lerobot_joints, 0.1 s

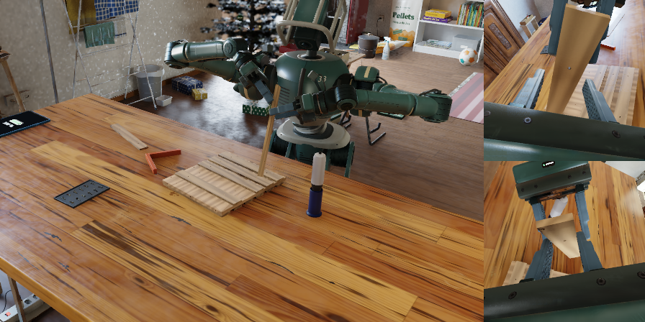R joints 117 44 -85 111 -71 52 151, 442 -15 1078, 35 71 -61, 87 -1 50, 35. L joints 104 49 -88 109 -45 32 113, 462 10 1045, 19 -93 -33, -86 0 -50, 56. Torso joints 239. Base. Camera 1795 421 1592, -83 -32 -45, -37 93 2
{"right_j1.pos": 117.0, "right_j2.pos": 44.3, "right_j3.pos": -85.4, "right_j4.pos": 111.5, "right_j5.pos": -70.7, "right_j6.pos": 52.0, "right_j7.pos": 150.9, "right_grip.pos": 32, "left_j1.pos": 103.5, "left_j2.pos": 49.5, "left_j3.pos": -88.4, "left_j4.pos": 109.3, "left_j5.pos": -45.4, "left_j6.pos": 32.3, "left_j7.pos": 113.3, "left_grip.pos": 51, "t1.pos": 239.3, "forward.pos": 0.0, "left.pos": 0.0, "turn_left.pos": 0.0}

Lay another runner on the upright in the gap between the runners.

{"right_j1.pos": 117.0, "right_j2.pos": 44.3, "right_j3.pos": -85.4, "right_j4.pos": 111.5, "right_j5.pos": -70.8, "right_j6.pos": 51.9, "right_j7.pos": 150.9, "right_grip.pos": 0, "left_j1.pos": 103.4, "left_j2.pos": 49.6, "left_j3.pos": -88.3, "left_j4.pos": 109.2, "left_j5.pos": -45.3, "left_j6.pos": 32.5, "left_j7.pos": 113.1, "left_grip.pos": 15, "t1.pos": 239.3, "forward.pos": 0.0, "left.pos": 0.3, "turn_left.pos": 0.0}
